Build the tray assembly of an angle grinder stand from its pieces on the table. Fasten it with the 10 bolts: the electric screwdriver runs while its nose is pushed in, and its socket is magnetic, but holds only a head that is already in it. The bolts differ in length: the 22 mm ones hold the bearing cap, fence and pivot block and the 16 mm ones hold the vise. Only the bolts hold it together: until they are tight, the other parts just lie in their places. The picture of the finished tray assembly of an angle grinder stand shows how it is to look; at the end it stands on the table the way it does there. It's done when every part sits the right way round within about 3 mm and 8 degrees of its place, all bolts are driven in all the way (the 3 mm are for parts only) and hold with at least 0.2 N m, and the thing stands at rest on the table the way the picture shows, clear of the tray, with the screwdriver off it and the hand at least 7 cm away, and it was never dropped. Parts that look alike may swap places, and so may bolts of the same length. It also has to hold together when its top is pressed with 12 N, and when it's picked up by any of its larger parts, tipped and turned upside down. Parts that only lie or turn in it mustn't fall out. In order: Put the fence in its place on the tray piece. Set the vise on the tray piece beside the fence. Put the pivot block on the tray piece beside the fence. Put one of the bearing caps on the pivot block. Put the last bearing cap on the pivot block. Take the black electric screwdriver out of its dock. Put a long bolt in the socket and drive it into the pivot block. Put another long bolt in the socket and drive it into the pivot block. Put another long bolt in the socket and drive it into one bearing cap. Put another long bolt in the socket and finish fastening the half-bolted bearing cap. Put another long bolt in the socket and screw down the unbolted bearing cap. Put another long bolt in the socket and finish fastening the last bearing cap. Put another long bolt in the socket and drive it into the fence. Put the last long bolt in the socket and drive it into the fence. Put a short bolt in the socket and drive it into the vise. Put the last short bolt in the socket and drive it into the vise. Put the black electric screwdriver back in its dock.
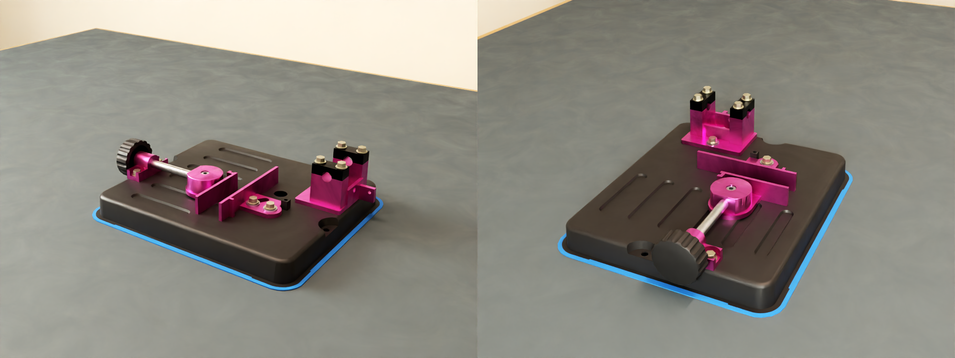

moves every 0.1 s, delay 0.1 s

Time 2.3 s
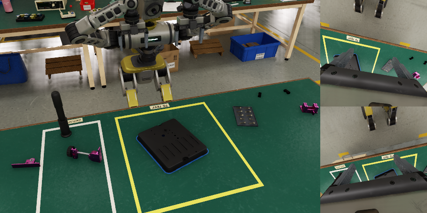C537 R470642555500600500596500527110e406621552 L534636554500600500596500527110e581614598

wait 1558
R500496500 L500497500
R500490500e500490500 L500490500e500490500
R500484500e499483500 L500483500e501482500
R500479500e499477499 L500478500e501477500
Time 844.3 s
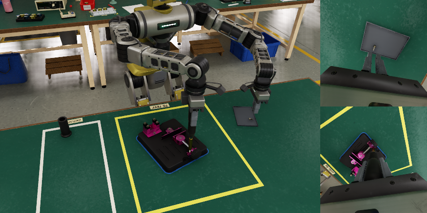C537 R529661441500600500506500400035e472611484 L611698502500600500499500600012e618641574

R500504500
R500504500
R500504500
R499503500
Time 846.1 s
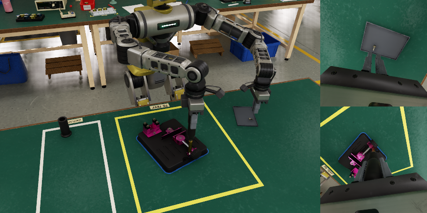C537 R529664441500600500506500400035e471612484 L611698502500600500499500600012e618641574

hold
R500500500 L500500500
R500501500
R499502500
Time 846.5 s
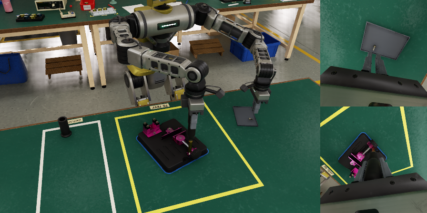C537 R529664441500600500506500400035e471612484 L611698502500600500499500600012e618641574

hold
R500500500
hold
R500499501
hold
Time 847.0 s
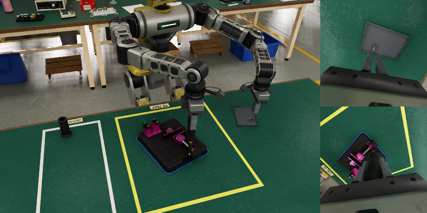C537 R529665441500600500506500400035e471613484 L611698502500600500499500600012e618641574

hold
R500499500
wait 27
R500500500 L500502500
R500501500 L500506500
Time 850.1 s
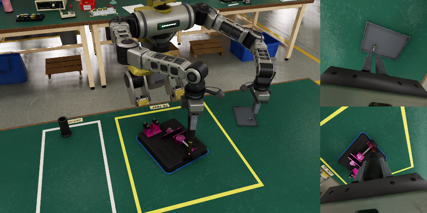C537 R529665441500600500506500400035e471613483 L611698502500600500499500600012e618641573

R500503500 L500511500500501500500
R500504500 L500517501e499503499
R500505500 L500519501500501500500
R500505500 L501518500500501500500
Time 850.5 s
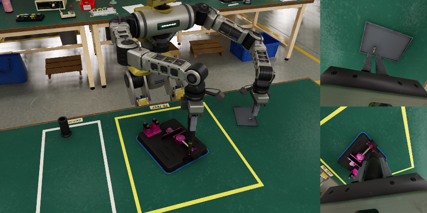C537 R529667441500600500506500400035e471614484 L611704502500600501500499600012e617643573

R500507500 L500516500
R500507500 L500512500
L500508500
L500505500
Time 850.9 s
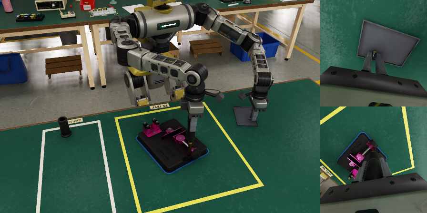C537 R529667441500600500506500400035e471614483 L611710502500600501501499600012e616645573

R500506499 L500503500
hold
hold
hold
